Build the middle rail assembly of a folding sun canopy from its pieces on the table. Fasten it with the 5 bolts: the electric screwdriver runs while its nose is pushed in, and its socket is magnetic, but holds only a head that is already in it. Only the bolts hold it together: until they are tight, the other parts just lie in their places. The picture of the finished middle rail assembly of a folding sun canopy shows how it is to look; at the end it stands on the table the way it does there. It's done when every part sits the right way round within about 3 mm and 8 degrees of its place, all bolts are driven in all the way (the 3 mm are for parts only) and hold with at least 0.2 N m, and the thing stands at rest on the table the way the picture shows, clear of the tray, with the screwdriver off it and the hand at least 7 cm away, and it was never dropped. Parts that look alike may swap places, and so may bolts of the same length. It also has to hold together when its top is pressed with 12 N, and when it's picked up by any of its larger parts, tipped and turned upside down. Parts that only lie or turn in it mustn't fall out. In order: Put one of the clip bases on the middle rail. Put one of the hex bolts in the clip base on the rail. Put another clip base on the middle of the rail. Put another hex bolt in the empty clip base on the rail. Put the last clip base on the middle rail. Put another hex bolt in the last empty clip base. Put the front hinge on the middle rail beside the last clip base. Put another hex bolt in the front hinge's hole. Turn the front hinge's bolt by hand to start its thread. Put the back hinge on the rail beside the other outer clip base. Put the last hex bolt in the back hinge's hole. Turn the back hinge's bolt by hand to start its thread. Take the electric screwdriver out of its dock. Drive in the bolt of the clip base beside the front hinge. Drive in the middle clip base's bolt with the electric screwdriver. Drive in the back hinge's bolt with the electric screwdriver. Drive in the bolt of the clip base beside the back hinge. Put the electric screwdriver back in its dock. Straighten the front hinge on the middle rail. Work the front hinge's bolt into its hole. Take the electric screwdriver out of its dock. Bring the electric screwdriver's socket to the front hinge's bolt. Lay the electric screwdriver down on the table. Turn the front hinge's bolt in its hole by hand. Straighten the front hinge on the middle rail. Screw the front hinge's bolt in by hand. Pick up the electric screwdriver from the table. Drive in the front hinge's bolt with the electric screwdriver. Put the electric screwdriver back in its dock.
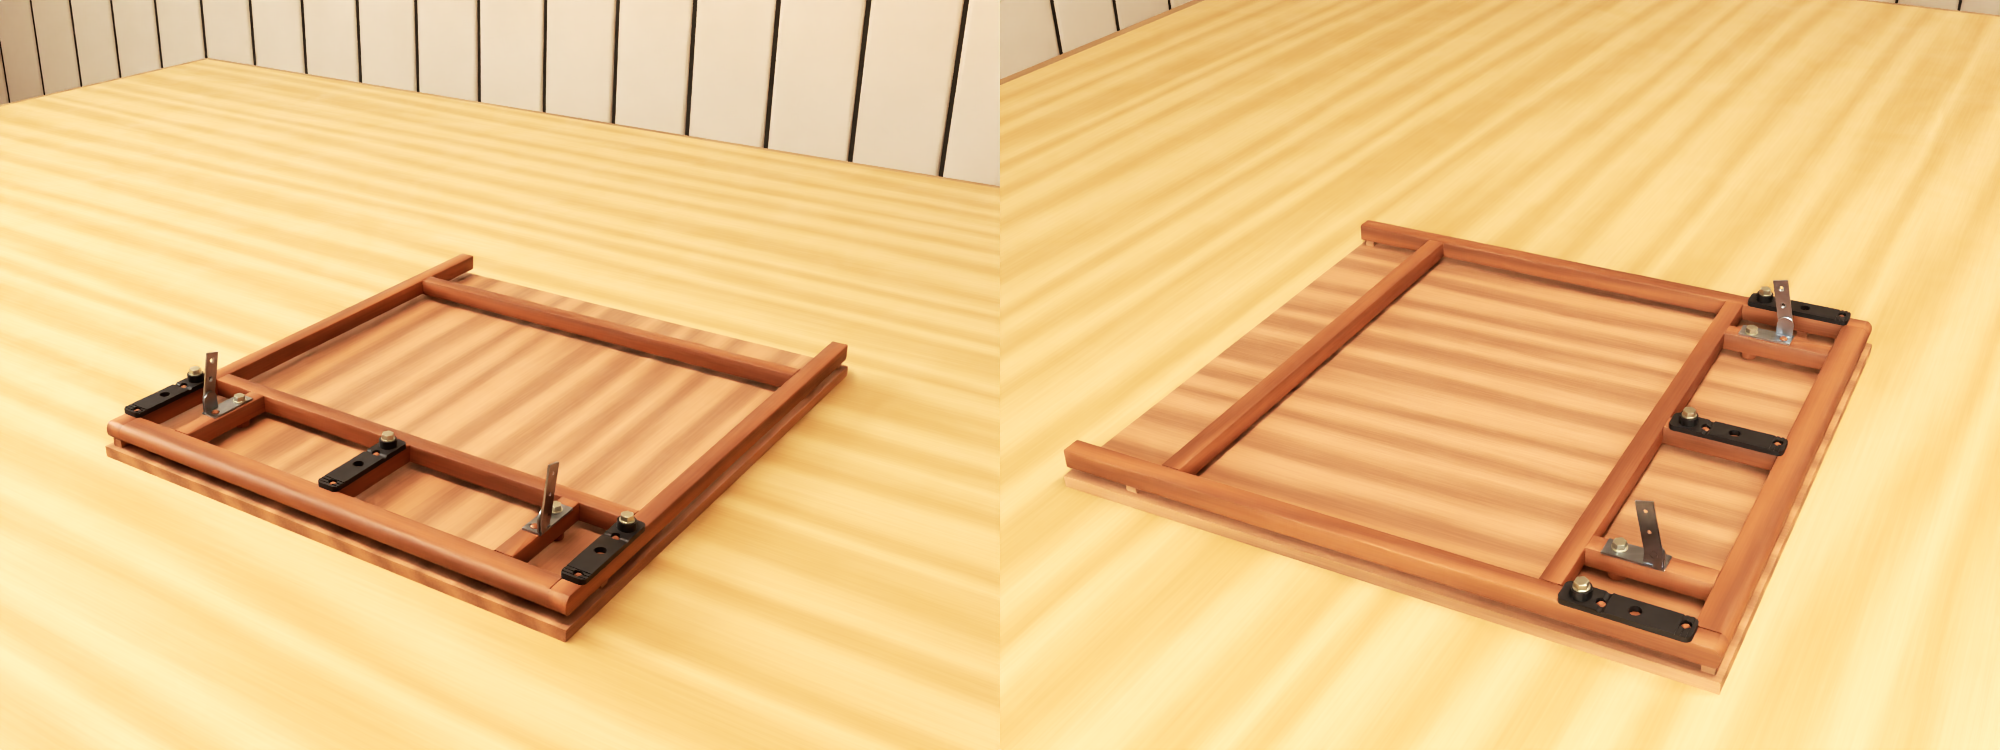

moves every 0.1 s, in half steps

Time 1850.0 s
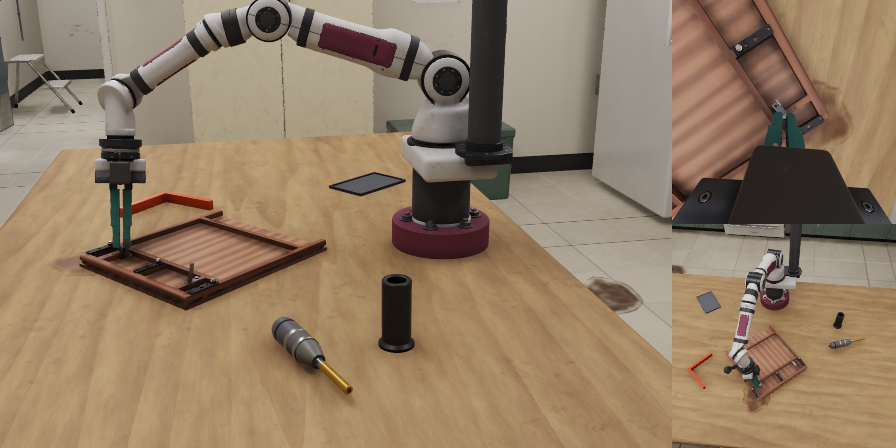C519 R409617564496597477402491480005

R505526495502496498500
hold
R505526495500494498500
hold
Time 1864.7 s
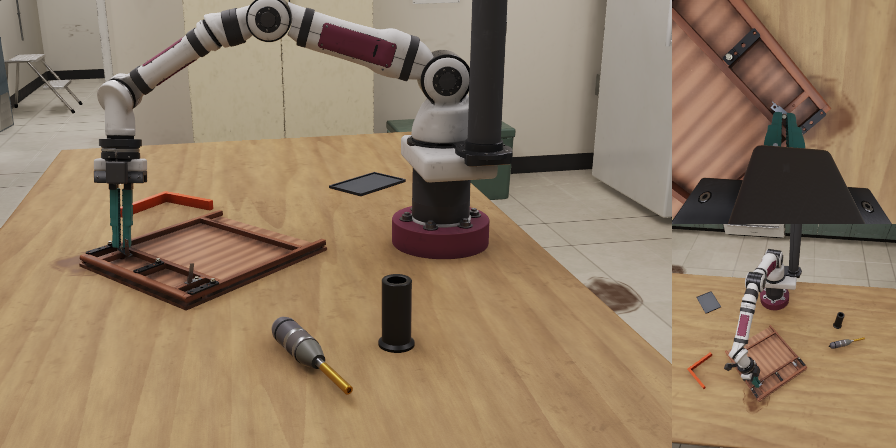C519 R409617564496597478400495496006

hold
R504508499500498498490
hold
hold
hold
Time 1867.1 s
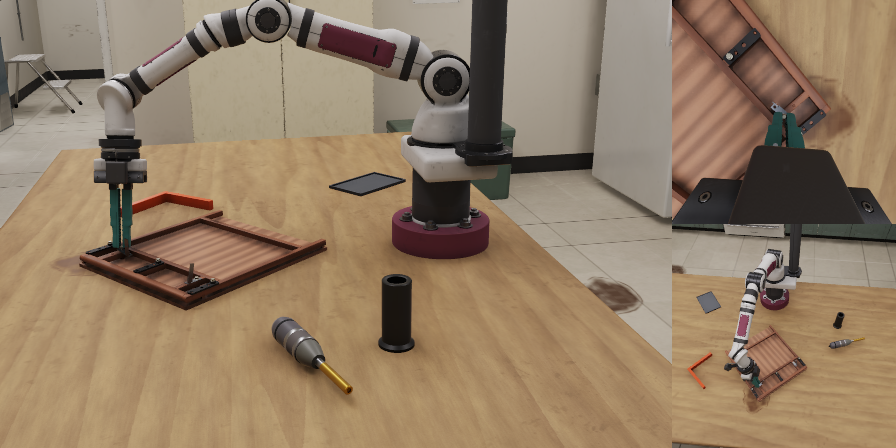C519 R409617564497597477400495495005

hold
R505528497502496500500
hold
hold
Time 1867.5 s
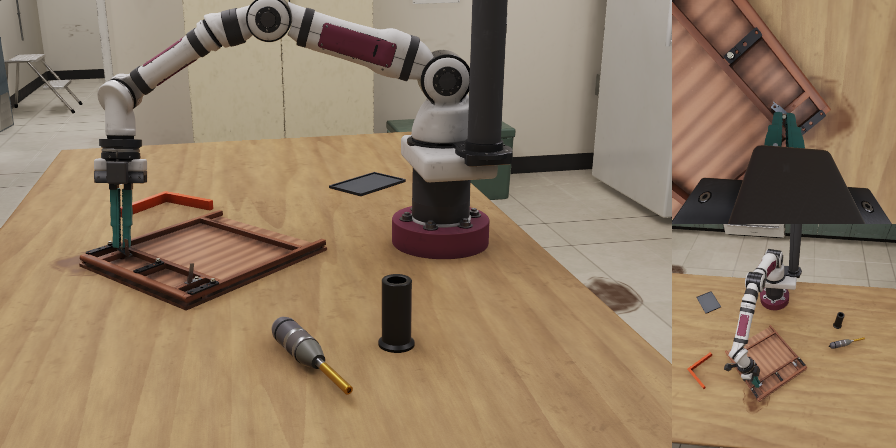C519 R409617564496597477400494493005

R505528497500496498500
hold
R505528495502496498500
hold
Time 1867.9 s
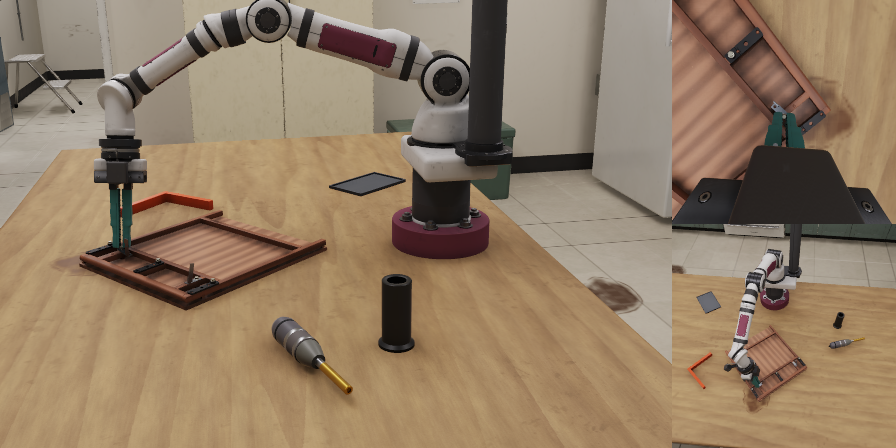C519 R409617564496597477400494492005

R505528495502496498500
hold
R505528495500496500500
R505528495500496500500
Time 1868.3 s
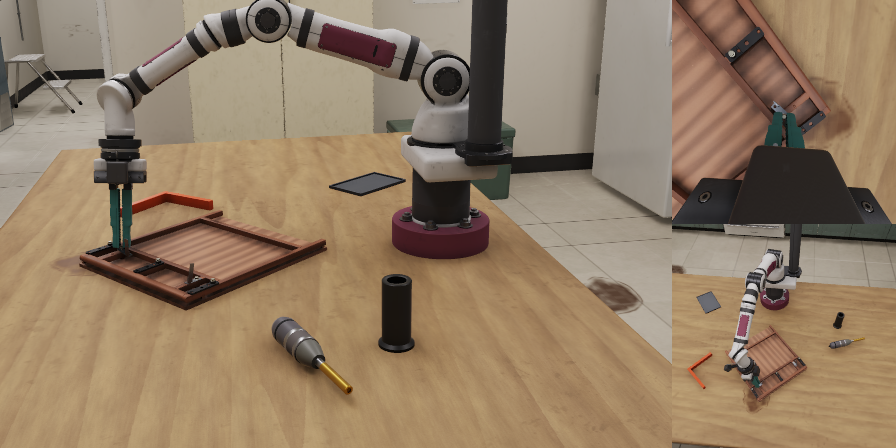C519 R409617564496597477401494491005

hold
R505528495502496498500
hold
R505528495500494498500
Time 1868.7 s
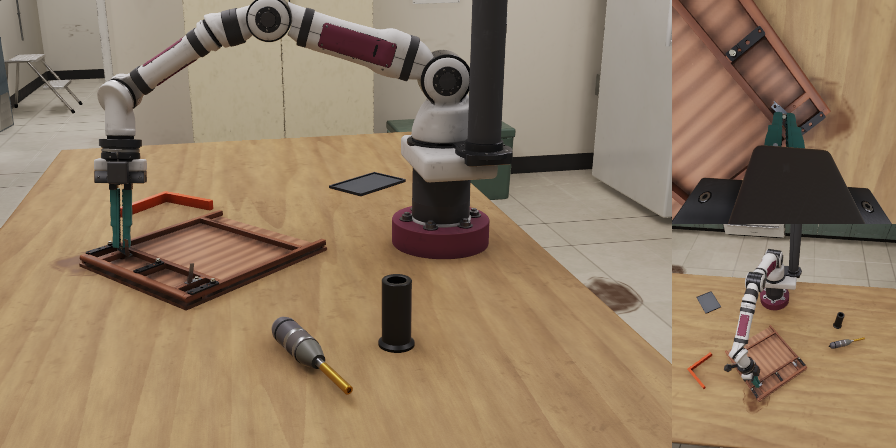C519 R409617564496597477401493489005

hold
hold
R505528495502496500500
hold
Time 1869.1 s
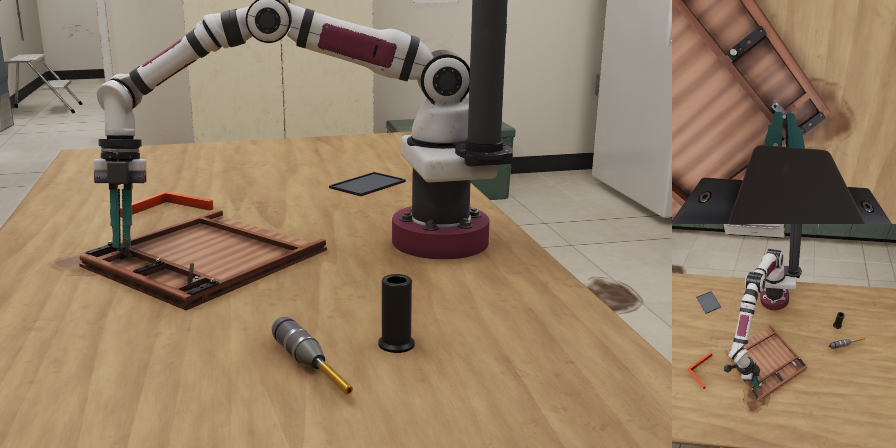C519 R409617564496597477401493488005

hold
R505528495500494498500
hold
hold
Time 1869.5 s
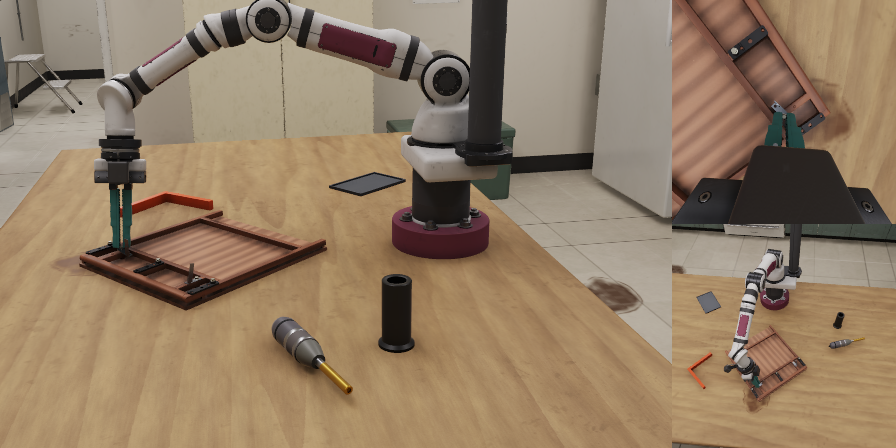C519 R409617564496597477401493486005

R505528495502496498500
hold
R505528495500494500500
hold
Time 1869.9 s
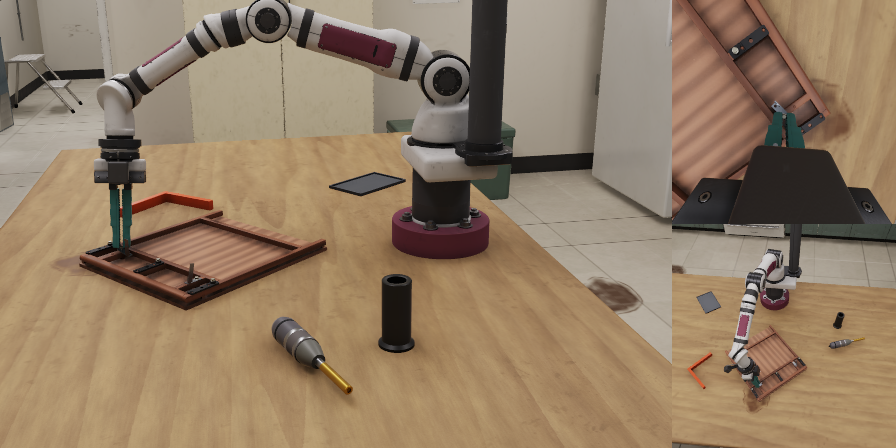C519 R409617564496597477401493485005

hold
R505526495502496498500
hold
R505526495502496498500
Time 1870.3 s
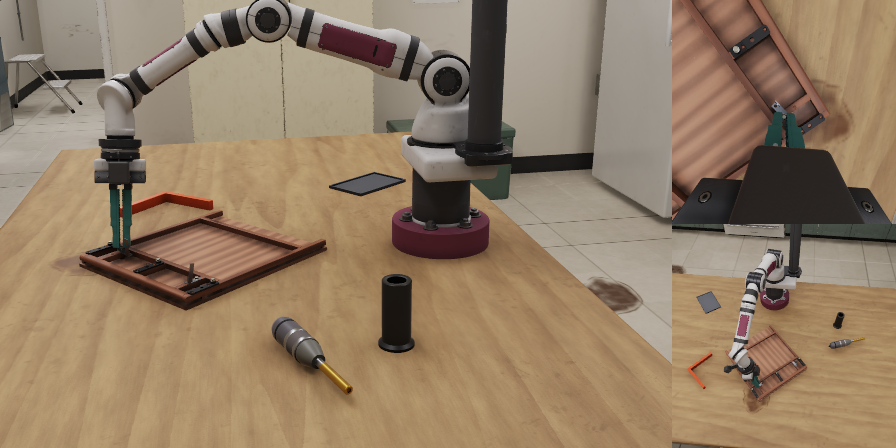C519 R409617564496597477402492483005

R505526495500494500500
hold
hold
R505526495502496498500
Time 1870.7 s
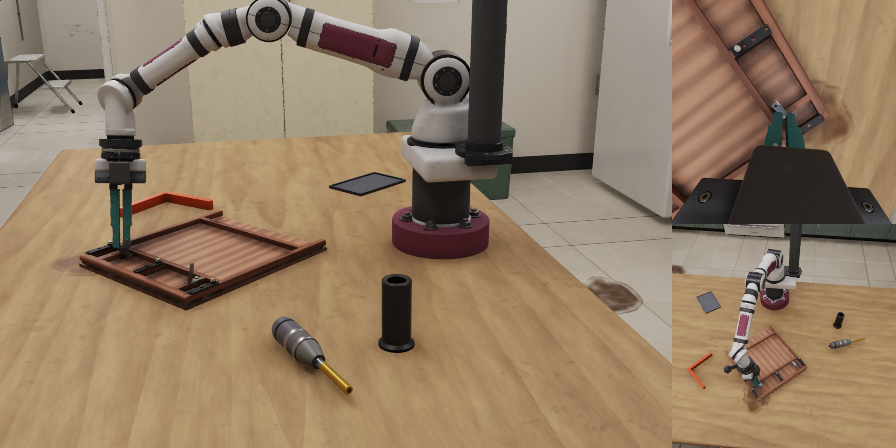C519 R409617564496597477402492482005

hold
R503526495500496498500
R503526495500494498500
hold
